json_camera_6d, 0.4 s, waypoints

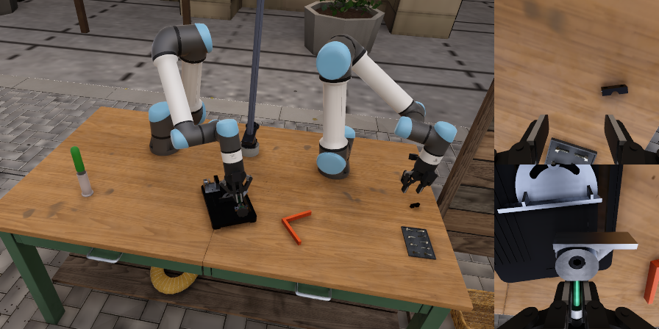R -33 121 1411, 14 92 36, 97 -19 12, 9. L 666 96 1475, -15 78 61, 98 4 19, 58. Camera 1048, 3 -80 -60
{"right": {"position": [-0.033, 0.121, 1.411], "rotation": [-0.178, -0.334, 0.926, 0.974, -0.191, 0.118], "gripper": 0.009}, "left": {"position": [0.666, 0.096, 1.475], "rotation": [-0.122, -0.623, 0.773, 0.982, 0.040, 0.187], "gripper": 0.058}}

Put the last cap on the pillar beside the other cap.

{"right": {"position": [-0.044, 0.148, 1.428], "rotation": [-0.282, -0.348, 0.894, 0.959, -0.140, 0.248], "gripper": 0.000}, "left": {"position": [0.707, 0.115, 1.506], "rotation": [-0.282, -0.576, 0.767, 0.959, -0.135, 0.251], "gripper": 0.058}}
